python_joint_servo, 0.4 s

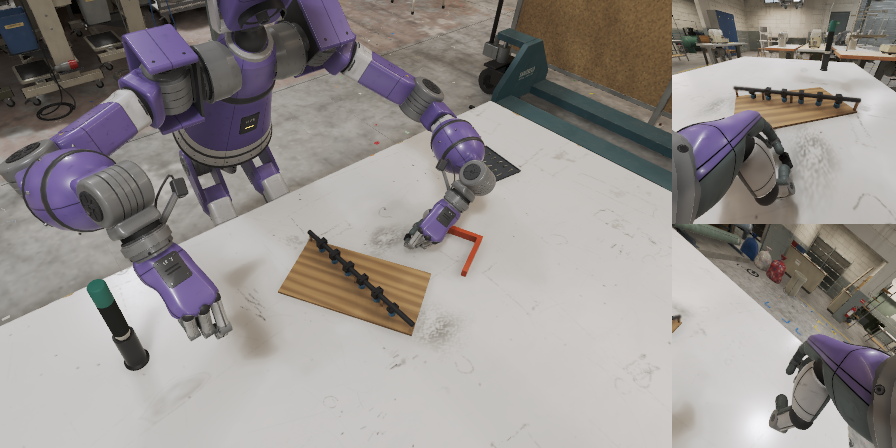R joints 107 68 -56 91 78 -75 10, 580 -372 1022, 0 0 -100, 98 18 0, 21, tips 17 22 106, 17 71 108, 7 44 74, -10 41 66. L joints 75 47 -54 76 111 -74 -39, 470 178 769, -48 -28 -83, -50 87 0, 9, tips 16 -30 106, 18 -63 107, 6 -45 63, -10 -43 56. Torso joints 369. Base. Camera 1003 -459 1596, -57 44 -69, 61 80 1
right.servo_j([1.870, 1.182, -0.977, 1.588, 1.366, -1.303, 0.174])
right.gripper.move(0.021)
right.move_thumb(0.017, 0.022, 0.106)
right.move_index(0.017, 0.071, 0.108)
right.move_middle(0.007, 0.044, 0.074)
right.move_ring(-0.010, 0.041, 0.066)
left.servo_j([1.306, 0.824, -0.948, 1.321, 1.933, -1.284, -0.673])
left.gripper.move(0.009)
left.move_thumb(0.016, -0.030, 0.106)
left.move_index(0.018, -0.063, 0.107)
left.move_middle(0.006, -0.045, 0.063)
left.move_ring(-0.010, -0.043, 0.056)
torso.move(0.369)
base.move(0.000, 0.000, 0.000)

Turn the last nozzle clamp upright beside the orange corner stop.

right.servo_j([1.870, 1.181, -0.977, 1.587, 1.366, -1.303, 0.174])
right.move_thumb(0.017, 0.022, 0.107)
left.servo_j([1.301, 0.812, -0.951, 1.300, 1.930, -1.286, -0.685])
left.gripper.move(0.000)
left.move_thumb(0.016, -0.034, 0.104)
left.move_index(0.018, -0.059, 0.105)
left.move_ring(-0.010, -0.042, 0.056)
